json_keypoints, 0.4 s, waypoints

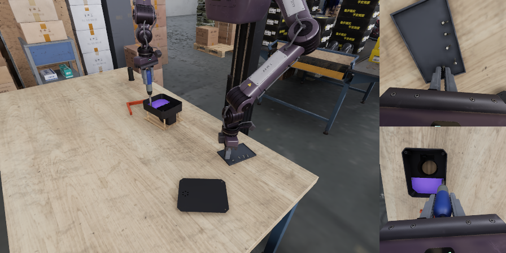R 492 -108 1001, 0 0 -100, 97 26 0, 30. L 387 343 776, 0 0 -100, 59 81 0, 7. Base. Camera 962 785 1394, -53 -64 -55, -78 63 1
{"right": {"points": [492.1, -108.4, 1121.4, 467.8, -114.7, 1001.4, 516.2, -101.9, 1001.3]}, "left": {"points": [387.1, 343.2, 895.7, 394.9, 354.0, 775.7, 378.9, 332.0, 775.7]}, "base": [0.0, 0.0, 0.000]}

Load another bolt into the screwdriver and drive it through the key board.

{"right": {"points": [492.0, -108.1, 1122.1, 481.9, -110.8, 1002.2, 501.2, -105.7, 1002.1]}, "left": {"points": [386.9, 343.5, 895.6, 392.8, 351.8, 775.6, 381.1, 335.6, 775.5]}}
